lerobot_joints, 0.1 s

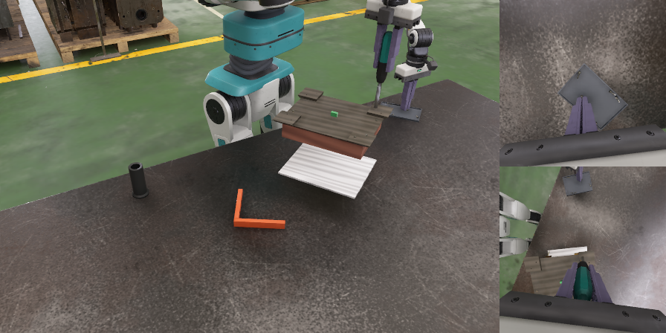R joints 102 16 -88 69 -81 97 -35, 537 -71 322, 0 3 -100, 100 0 0, 27. L joints 60 52 -83 88 -108 73 19, 466 314 18, 0 0 -100, -33 -94 0, 2. Torso joints 406. Base. Camera 1045 -1125 802, -56 58 -59, 72 69 0
{"right_j1.pos": 101.6, "right_j2.pos": 15.9, "right_j3.pos": -88.0, "right_j4.pos": 69.2, "right_j5.pos": -80.6, "right_j6.pos": 97.4, "right_j7.pos": -35.4, "right_grip.pos": 21, "left_j1.pos": 60.0, "left_j2.pos": 52.1, "left_j3.pos": -82.8, "left_j4.pos": 88.5, "left_j5.pos": -108.4, "left_j6.pos": 73.0, "left_j7.pos": 18.8, "left_grip.pos": 1, "t1.pos": 406.3, "forward.pos": 0.0, "left.pos": 0.0, "turn_left.pos": 0.0}

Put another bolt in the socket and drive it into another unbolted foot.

{"right_j1.pos": 101.7, "right_j2.pos": 15.9, "right_j3.pos": -88.0, "right_j4.pos": 69.3, "right_j5.pos": -80.6, "right_j6.pos": 97.4, "right_j7.pos": -35.3, "right_grip.pos": 0, "left_j1.pos": 61.1, "left_j2.pos": 53.3, "left_j3.pos": -82.0, "left_j4.pos": 90.3, "left_j5.pos": -107.1, "left_j6.pos": 74.4, "left_j7.pos": 18.3, "left_grip.pos": 0, "t1.pos": 406.5, "forward.pos": 0.0, "left.pos": 0.0, "turn_left.pos": 0.0}
